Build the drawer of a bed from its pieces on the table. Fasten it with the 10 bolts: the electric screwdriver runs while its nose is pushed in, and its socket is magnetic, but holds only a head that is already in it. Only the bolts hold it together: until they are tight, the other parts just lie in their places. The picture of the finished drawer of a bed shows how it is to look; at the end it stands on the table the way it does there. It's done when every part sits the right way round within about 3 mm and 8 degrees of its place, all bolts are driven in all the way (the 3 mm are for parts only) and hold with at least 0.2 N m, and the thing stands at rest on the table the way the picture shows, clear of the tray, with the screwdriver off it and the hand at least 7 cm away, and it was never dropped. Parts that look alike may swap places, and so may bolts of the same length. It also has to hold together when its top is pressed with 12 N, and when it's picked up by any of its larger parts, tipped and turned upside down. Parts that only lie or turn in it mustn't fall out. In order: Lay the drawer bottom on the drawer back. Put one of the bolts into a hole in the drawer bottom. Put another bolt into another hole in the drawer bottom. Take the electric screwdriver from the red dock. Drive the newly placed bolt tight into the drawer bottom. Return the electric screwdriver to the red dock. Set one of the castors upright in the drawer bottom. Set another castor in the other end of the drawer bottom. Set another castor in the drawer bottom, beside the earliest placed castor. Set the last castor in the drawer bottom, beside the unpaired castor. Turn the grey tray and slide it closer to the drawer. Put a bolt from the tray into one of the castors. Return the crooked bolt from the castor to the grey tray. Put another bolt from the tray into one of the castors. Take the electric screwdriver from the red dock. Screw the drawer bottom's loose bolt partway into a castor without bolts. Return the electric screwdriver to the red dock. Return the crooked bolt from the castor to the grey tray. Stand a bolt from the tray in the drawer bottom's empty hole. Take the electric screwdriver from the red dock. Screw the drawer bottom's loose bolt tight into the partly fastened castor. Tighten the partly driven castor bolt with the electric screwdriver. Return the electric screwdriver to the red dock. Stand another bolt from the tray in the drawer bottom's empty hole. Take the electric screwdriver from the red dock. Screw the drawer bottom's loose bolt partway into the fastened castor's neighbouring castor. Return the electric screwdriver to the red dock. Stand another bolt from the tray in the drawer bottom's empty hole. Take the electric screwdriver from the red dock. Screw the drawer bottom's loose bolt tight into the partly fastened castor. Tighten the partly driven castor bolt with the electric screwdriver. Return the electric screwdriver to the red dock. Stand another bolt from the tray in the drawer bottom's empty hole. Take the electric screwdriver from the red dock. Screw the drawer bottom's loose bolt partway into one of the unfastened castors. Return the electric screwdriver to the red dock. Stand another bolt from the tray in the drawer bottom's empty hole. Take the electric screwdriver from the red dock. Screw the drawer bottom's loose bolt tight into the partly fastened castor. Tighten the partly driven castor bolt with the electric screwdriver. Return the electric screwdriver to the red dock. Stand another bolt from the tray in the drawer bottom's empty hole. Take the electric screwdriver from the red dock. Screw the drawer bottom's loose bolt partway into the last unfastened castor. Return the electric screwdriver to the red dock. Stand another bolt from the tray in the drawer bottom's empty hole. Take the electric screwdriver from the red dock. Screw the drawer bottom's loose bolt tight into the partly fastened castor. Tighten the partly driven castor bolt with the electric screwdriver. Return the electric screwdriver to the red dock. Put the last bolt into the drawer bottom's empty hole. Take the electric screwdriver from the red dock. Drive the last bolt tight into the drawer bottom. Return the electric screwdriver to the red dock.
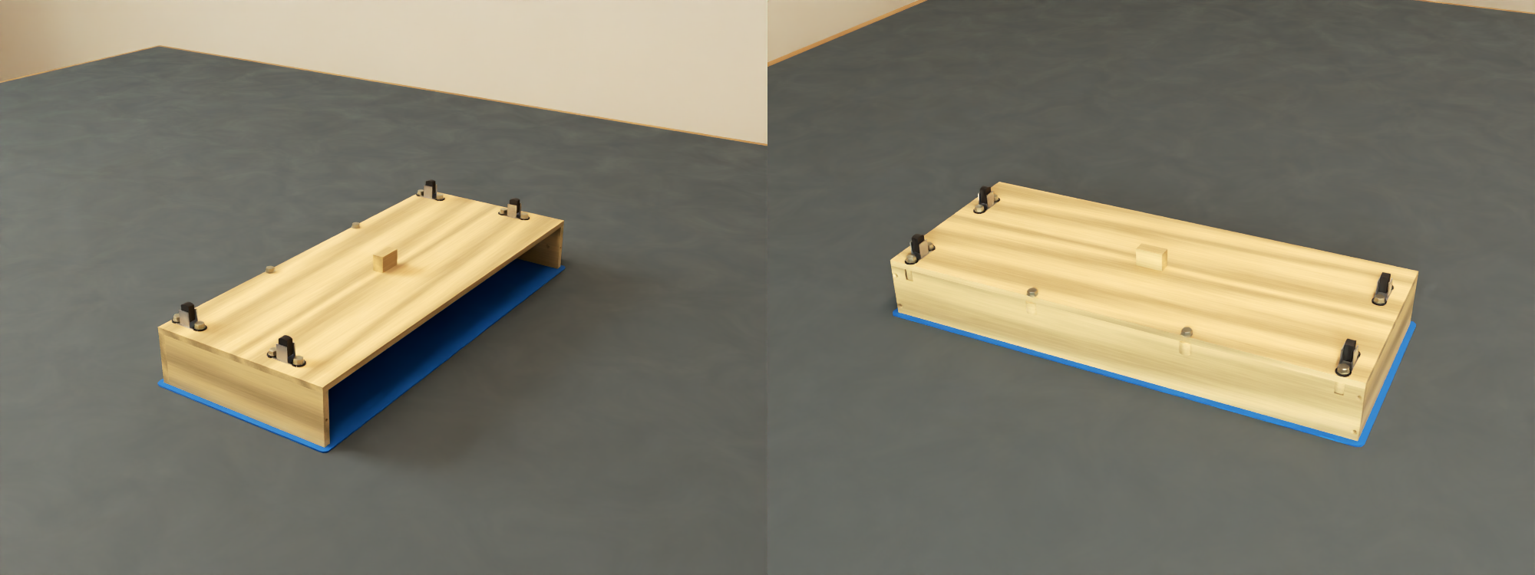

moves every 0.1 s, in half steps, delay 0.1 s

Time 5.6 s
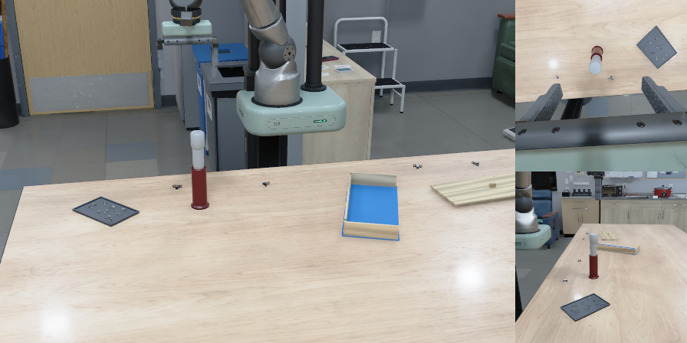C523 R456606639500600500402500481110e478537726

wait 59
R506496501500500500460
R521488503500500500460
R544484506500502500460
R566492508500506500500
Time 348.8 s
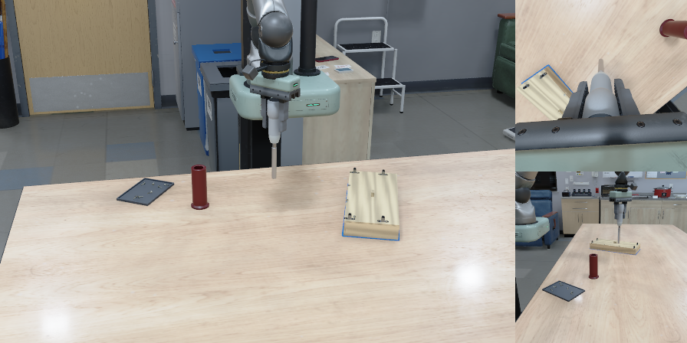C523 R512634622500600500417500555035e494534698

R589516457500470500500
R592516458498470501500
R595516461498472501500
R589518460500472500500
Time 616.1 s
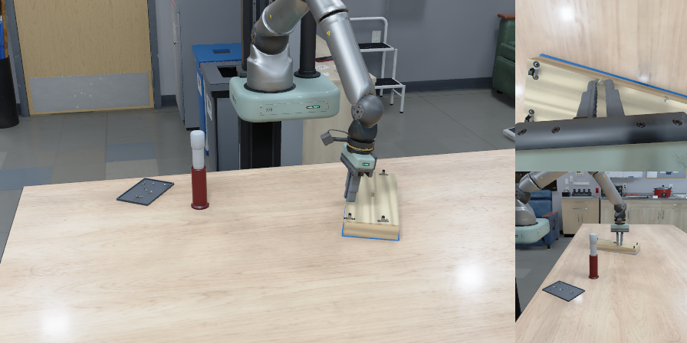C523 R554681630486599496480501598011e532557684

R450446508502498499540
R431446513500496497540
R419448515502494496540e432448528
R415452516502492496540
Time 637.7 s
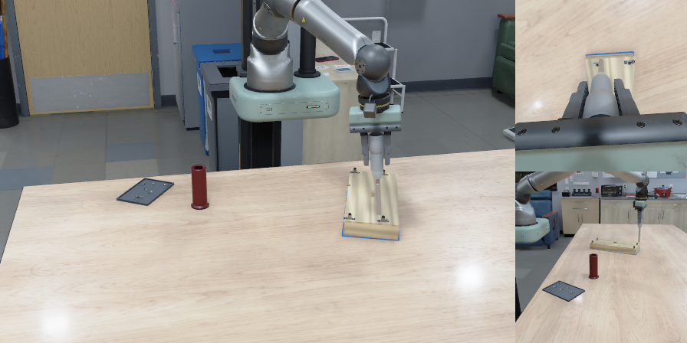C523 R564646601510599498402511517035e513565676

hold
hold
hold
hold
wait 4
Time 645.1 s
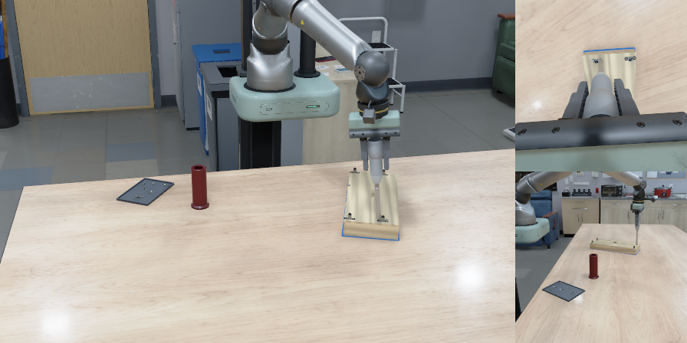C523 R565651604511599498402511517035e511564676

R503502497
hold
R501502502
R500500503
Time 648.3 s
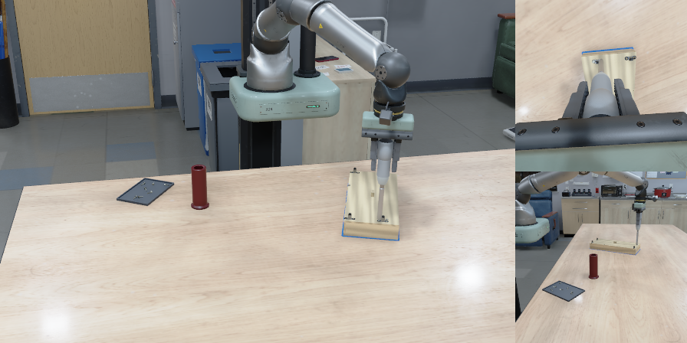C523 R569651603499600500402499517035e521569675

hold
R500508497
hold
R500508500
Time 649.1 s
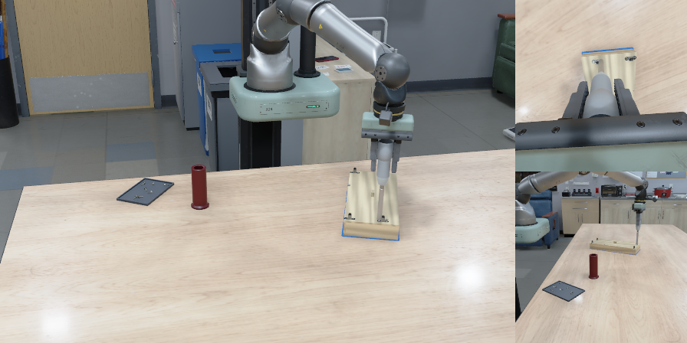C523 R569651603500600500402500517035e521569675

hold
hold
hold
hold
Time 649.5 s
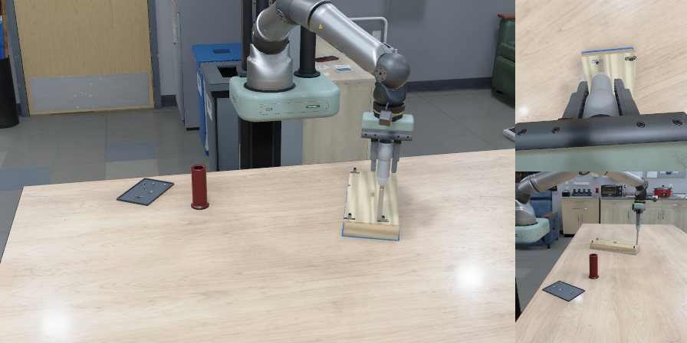C523 R569651603500600500402500517035e521569675

R500508500
hold
hold
hold
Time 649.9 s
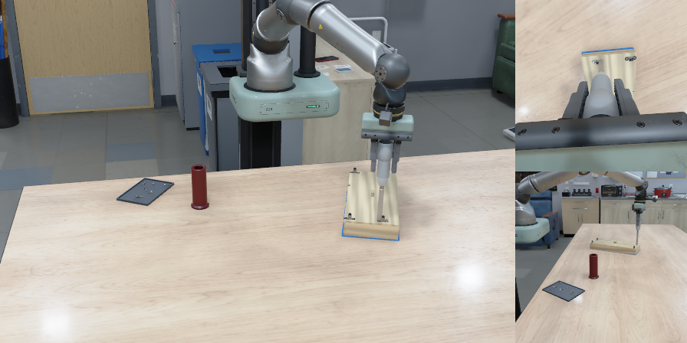C523 R569652603500600500402500517035e521569675

R502508499
hold
hold
R500508500
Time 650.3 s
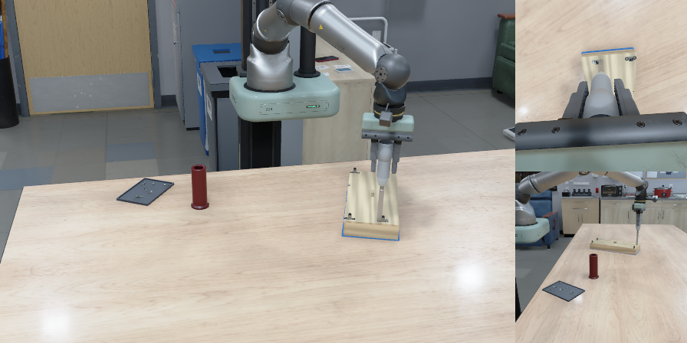C523 R569652603499600500402499517035e521569675

hold
hold
hold
hold
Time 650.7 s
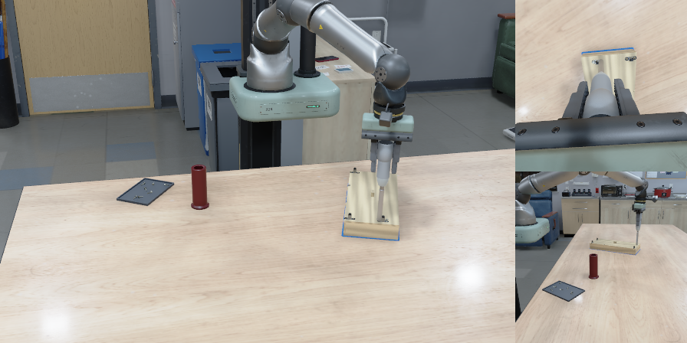C523 R569652603499600500402499517035e521569675

R500508500
hold
R502508499
hold
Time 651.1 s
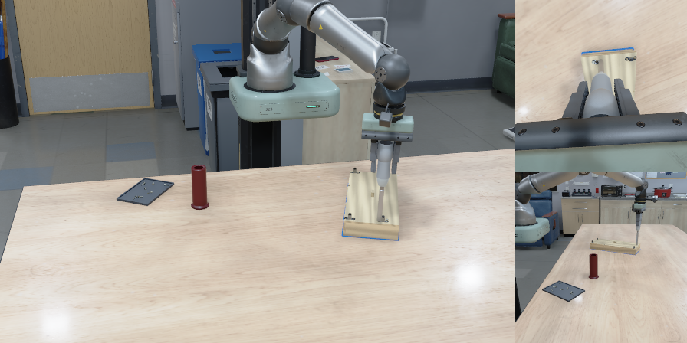C523 R569652603500600500402500517035e521569675

hold
R500508500
hold
hold
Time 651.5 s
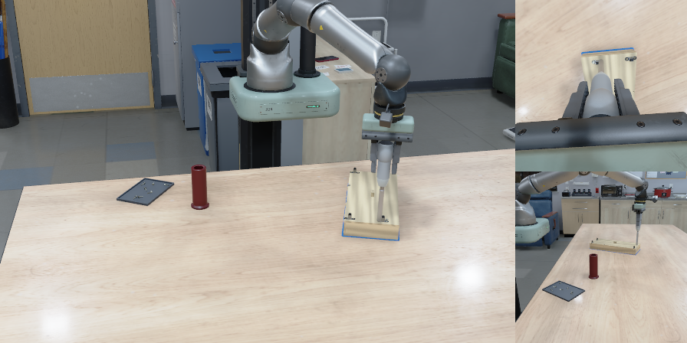C523 R569652603499600500401499517035e521569675

R501508502
hold
hold
hold
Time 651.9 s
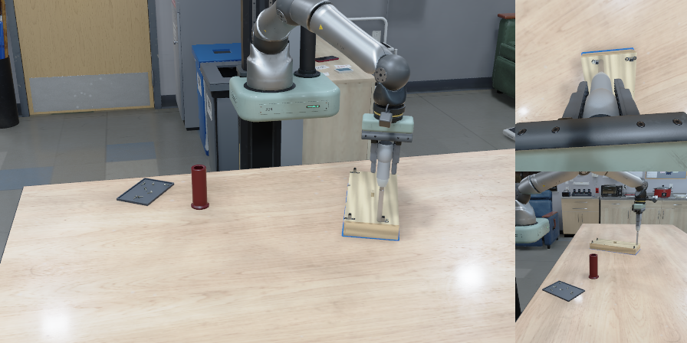C523 R569652603499600500401499517035e521569675

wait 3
R500502500
R500498500
hold
hold
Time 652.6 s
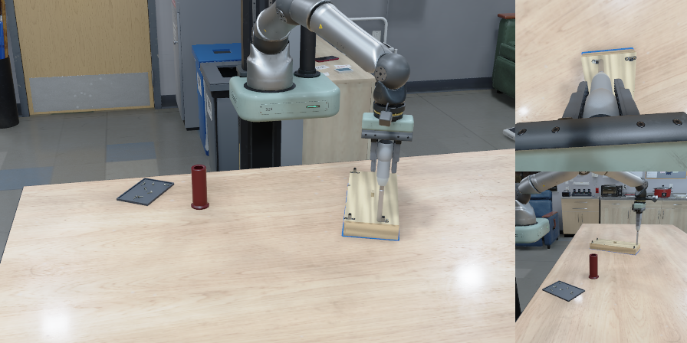C523 R569652603500600500401500517035e521569675

hold
hold
hold
hold
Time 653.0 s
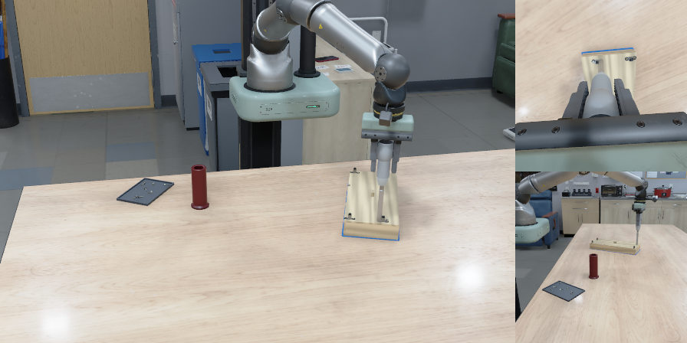C523 R569652603500600500401500517035e521569675

hold
R498502501500500497500
R483504504497500484500
R467504507496500470500
R458506506495500463500
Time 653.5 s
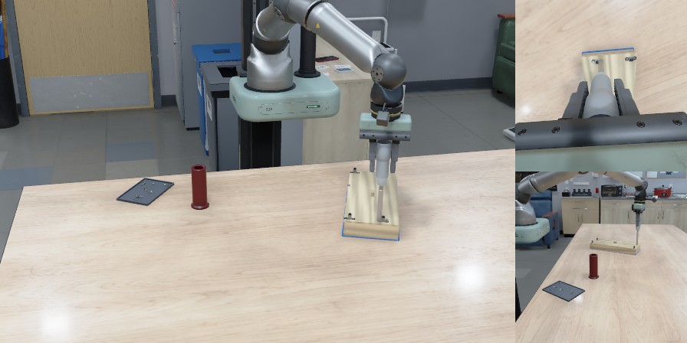C523 R566652604508600498402508517035e511564676

R461510506495500465500
R462512508493500467500
R464512509493500469500e405512511
R471510506496500480500
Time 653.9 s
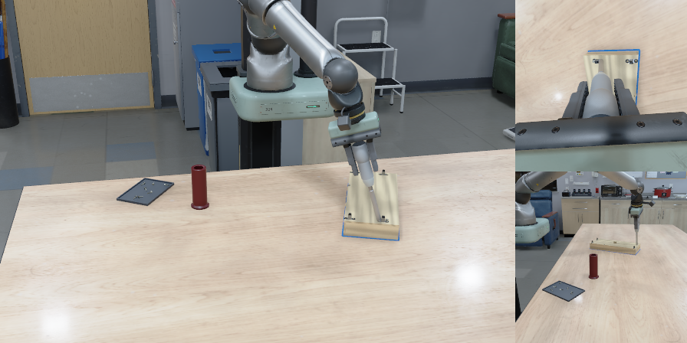C523 R557654605536593493408537516035e488564679

R481504502498500491500
R491496502501500504500
R500490500502500512500
R509478498503500513500
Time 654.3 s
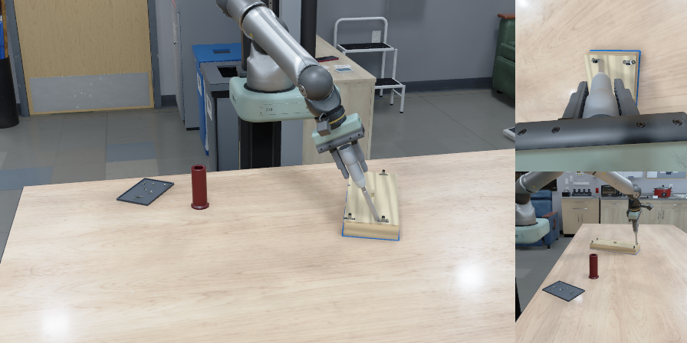C523 R554654606541591492410541516035e486564679

R510472497503500513500
R522470492504500517500
R532476489505500525500
R543480486506500529500
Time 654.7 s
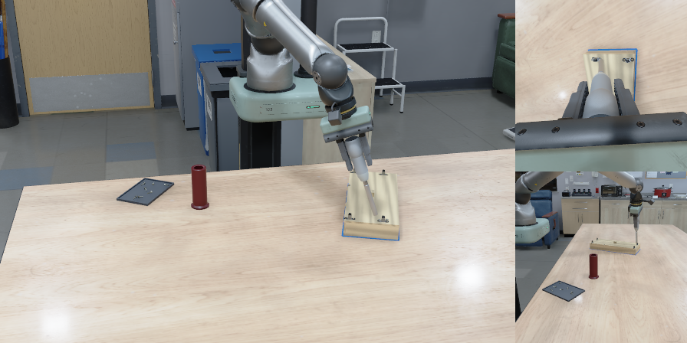C523 R557649605531595495407532516035e493561679

R548482483505500532500
R552488481505500532500
R554494481505500532500
R547500485504500527500
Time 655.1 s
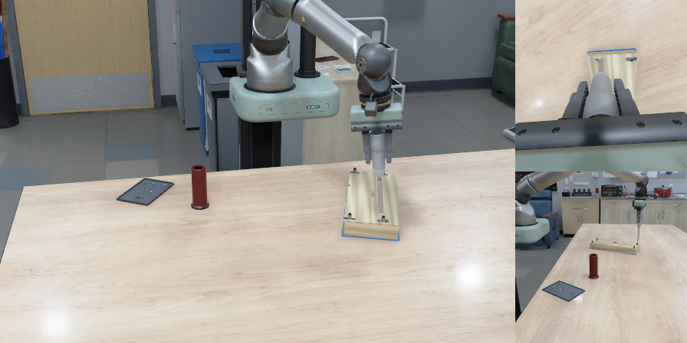C523 R568645601506600500402506517035e521569675

R537504488502500522500
R524506491503500516500
R518508493500500510500
R510506497499500506500
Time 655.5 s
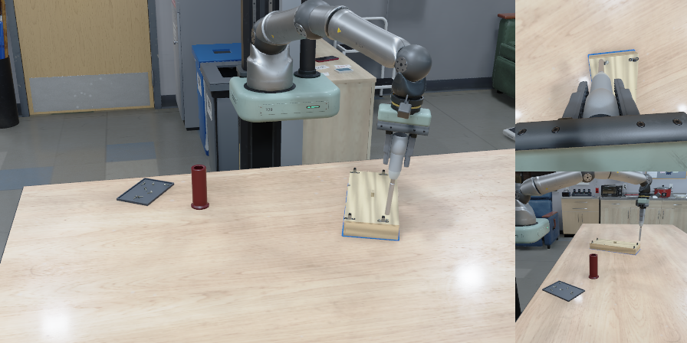C523 R576646598491600502402491517035e537581675

hold
hold
hold
hold
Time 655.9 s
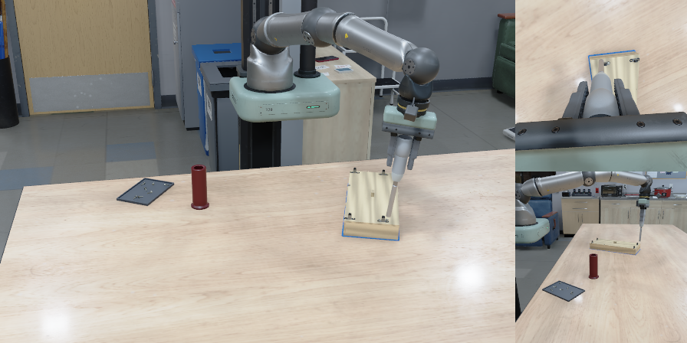C523 R576647598489599502402489517035e538582675

hold
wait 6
R501502504
R501506514
R501508517
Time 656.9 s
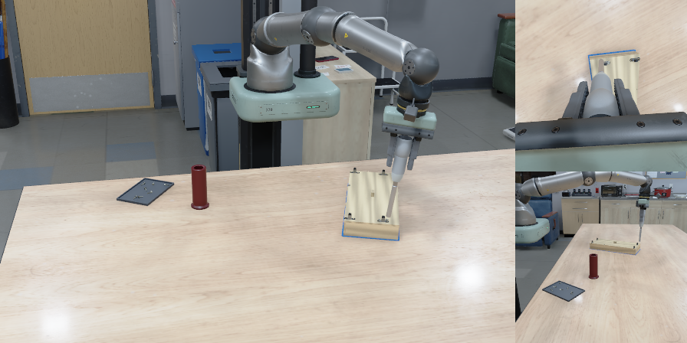C523 R577648600489599502402489517035e536580675

R500508513
R501510507
R500506503
R501504502
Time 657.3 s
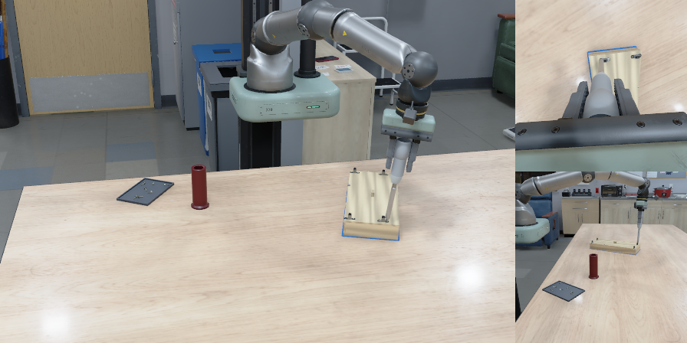C523 R577650601489599502402489517035e535578675

R500506500
R500506500
R500506500
R500510500
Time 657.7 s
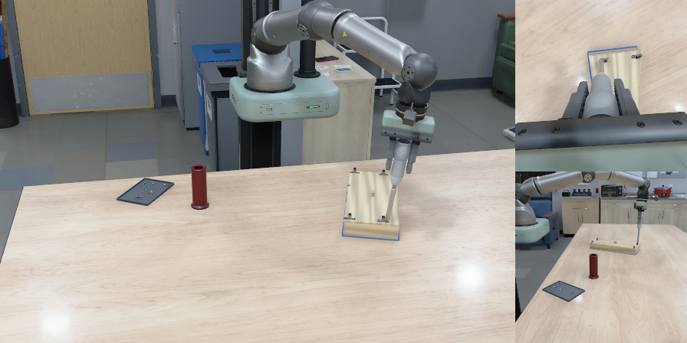C523 R577651602489599502402489517035e535578675

R500510503
R500510503
R500510503
R500510500
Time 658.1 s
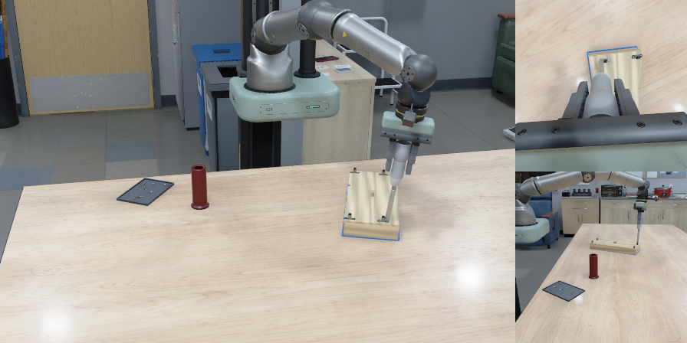C523 R577652602489599501402489517035e535578675

hold
hold
hold
hold
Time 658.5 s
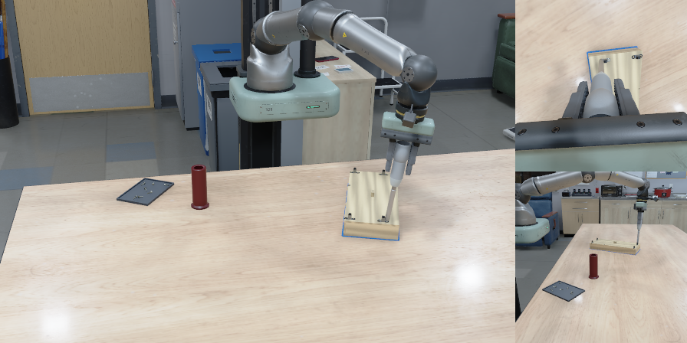C523 R577652602489599502402489517035e535578675

hold
hold
R501510502
hold
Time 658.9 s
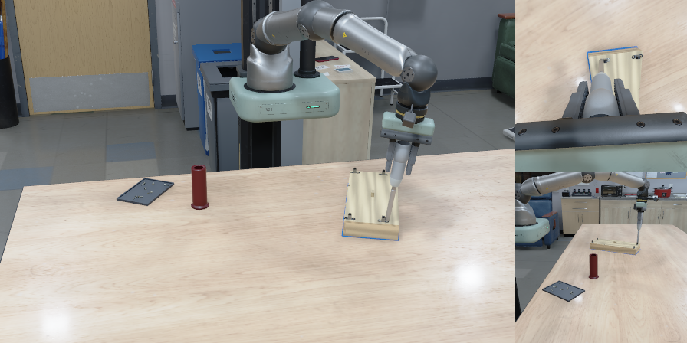C523 R577652602489599501402489517035e535578675

R498508501
hold
R500508500
hold
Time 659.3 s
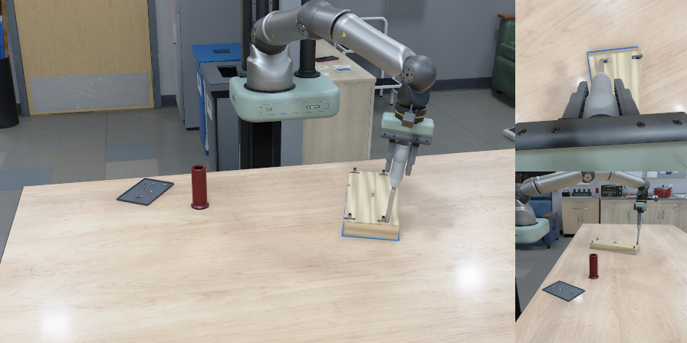C523 R576652602489599501402489517035e534578675

hold
hold
hold
hold
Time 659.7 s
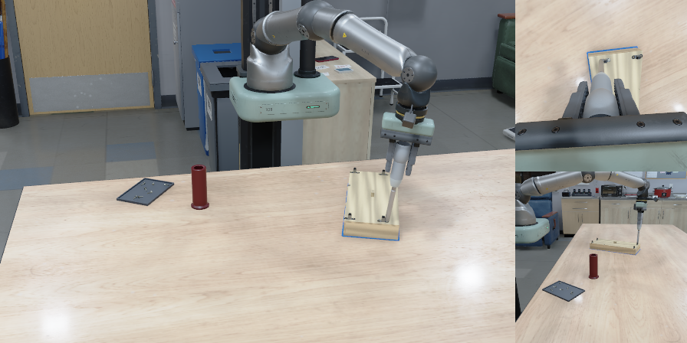C523 R577652602489599502402489517035e535578675

R500508500
hold
R500510500
hold
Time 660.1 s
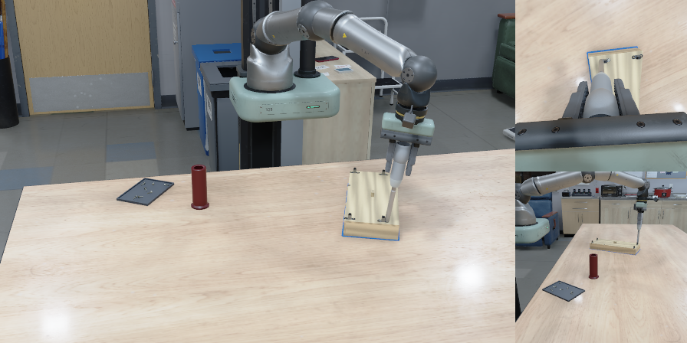C523 R577652602489599502402489517035e535578675

hold
hold
hold
hold
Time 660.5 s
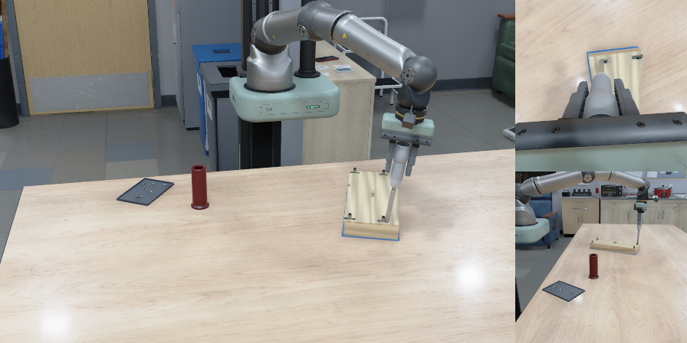C523 R577652602489599502402489517035e535579675

hold
hold
R501510502
hold
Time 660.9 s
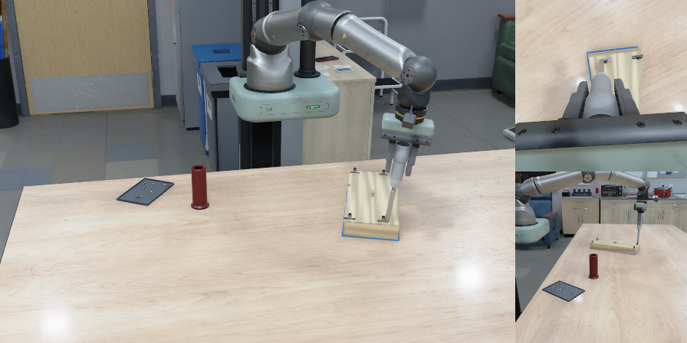C523 R577652602489599502402489517035e535579675

hold
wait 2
R500504500
R500500500
R500498500
